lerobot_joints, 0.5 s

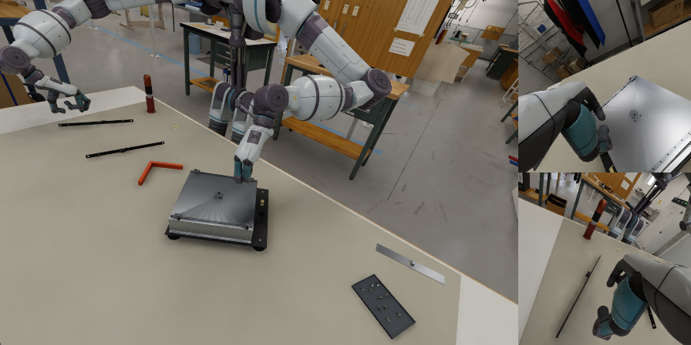R joints 76 48 -94 72 112 -92 -133, 588 -366 86, -3 1 -100, -88 47 3, 29, tips 24 24 133, 24 92 135, 8 54 93. L joints -23 60 15 128 30 -69 53, 437 486 166, -3 -1 -100, -92 -38 3, 3, tips 24 -41 133, 26 -75 135, 9 -55 93. Torso joints 564. Base. Camera 926 838 652, -68 -42 -60, -61 78 15
{"right_j1.pos": 75.8, "right_j2.pos": 48.3, "right_j3.pos": -93.6, "right_j4.pos": 71.6, "right_j5.pos": 111.9, "right_j6.pos": -92.1, "right_j7.pos": -132.7, "right_grip.pos": 25, "right_thumb_x.pos": 24.1, "right_thumb_y.pos": 23.7, "right_thumb_z.pos": 133.1, "right_index_x.pos": 24.5, "right_index_y.pos": 92.3, "right_index_z.pos": 134.7, "right_middle_x.pos": 8.4, "right_middle_y.pos": 54.2, "right_middle_z.pos": 92.8, "left_j1.pos": -23.3, "left_j2.pos": 60.0, "left_j3.pos": 14.7, "left_j4.pos": 128.5, "left_j5.pos": 30.2, "left_j6.pos": -68.7, "left_j7.pos": 53.5, "left_grip.pos": 3, "left_thumb_x.pos": 24.3, "left_thumb_y.pos": -41.1, "left_thumb_z.pos": 133.0, "left_index_x.pos": 26.5, "left_index_y.pos": -75.2, "left_index_z.pos": 135.4, "left_middle_x.pos": 8.8, "left_middle_y.pos": -54.6, "left_middle_z.pos": 92.6, "t1.pos": 564.3, "forward.pos": 0.0, "left.pos": 0.0, "turn_left.pos": 0.0}

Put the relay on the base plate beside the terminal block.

{"right_j1.pos": 75.7, "right_j2.pos": 48.3, "right_j3.pos": -93.6, "right_j4.pos": 71.6, "right_j5.pos": 111.9, "right_j6.pos": -92.0, "right_j7.pos": -132.7, "right_grip.pos": 25, "right_thumb_x.pos": 24.7, "right_thumb_y.pos": 24.2, "right_thumb_z.pos": 132.7, "right_index_x.pos": 24.3, "right_index_y.pos": 92.4, "right_index_z.pos": 134.8, "right_middle_x.pos": 8.4, "right_middle_y.pos": 54.2, "right_middle_z.pos": 92.9, "left_j1.pos": -11.0, "left_j2.pos": 66.9, "left_j3.pos": 2.2, "left_j4.pos": 130.4, "left_j5.pos": 39.3, "left_j6.pos": -62.7, "left_j7.pos": 42.8, "left_grip.pos": 3, "left_thumb_x.pos": 24.4, "left_thumb_y.pos": -41.1, "left_thumb_z.pos": 132.9, "left_index_x.pos": 26.7, "left_index_y.pos": -74.4, "left_index_z.pos": 135.3, "left_middle_x.pos": 8.8, "left_middle_y.pos": -54.7, "left_middle_z.pos": 92.8, "t1.pos": 564.3, "forward.pos": -0.1, "left.pos": 0.0, "turn_left.pos": 0.0}
